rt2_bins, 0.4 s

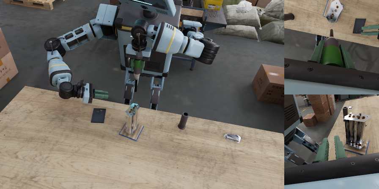R 406 -160 196, -33 91 -25, 94 34 0, 16. L 388 2 389, 0 0 -100, -3 -100 0, 36. Base. Camera 1238 117 1007, -74 -7 -67, -16 98 8

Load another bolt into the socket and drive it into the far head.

0 128 128 128 128 128 128 218 128 128 128 128 128 128 193 122 134 124
